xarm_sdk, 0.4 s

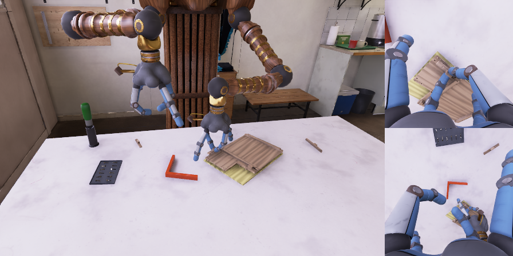R 717 -289 286, 0 0 -100, -50 87 0, 26, tips 0 -22 162, 146 0 158, 0 23 162, -146 0 157. L 631 -31 52, 0 1 -100, -85 -53 0, 3, tips 0 12 178, 115 0 177, 0 -10 179, -116 0 177. Base. Camera 1467 -303 629, -86 17 -48, 19 98 1
right.set_servo_cartesian([717.5, -288.7, 285.8, 179.9, -0.1, -150.3])
right.set_gripper_position(112)
right.move_thumb(0.0, -22.5, 162.4)
right.move_index(145.8, -0.1, 157.8)
right.move_middle(0.0, 22.7, 162.4)
right.move_ring(-146.1, -0.1, 157.5)
left.set_servo_cartesian([631.3, -31.2, 52.5, -179.8, 0.6, -57.8])
left.set_gripper_position(11)
left.move_thumb(0.0, 11.7, 177.7)
left.move_index(115.3, 0.5, 177.0)
left.move_middle(-0.2, -10.5, 178.6)
left.move_ring(-115.7, 0.1, 177.3)
base.move(0.0, 0.0, 0.0)

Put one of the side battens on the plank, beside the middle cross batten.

right.set_servo_cartesian([717.3, -288.2, 286.2, 179.9, -0.1, -150.3])
right.set_gripper_position(113)
right.move_thumb(0.0, -22.4, 162.4)
right.move_index(145.3, -0.1, 157.7)
right.move_middle(0.0, 22.9, 162.5)
right.move_ring(-146.1, -0.1, 157.6)
left.set_servo_cartesian([632.7, -34.4, 51.6, -179.8, 0.0, -57.8])
left.set_gripper_position(0)
left.move_thumb(0.0, 4.9, 173.6)
left.move_index(115.4, 0.5, 176.9)
left.move_middle(0.2, -0.1, 172.5)
left.move_ring(-115.3, 0.1, 177.5)
base.move(0.1, 0.0, 0.0)
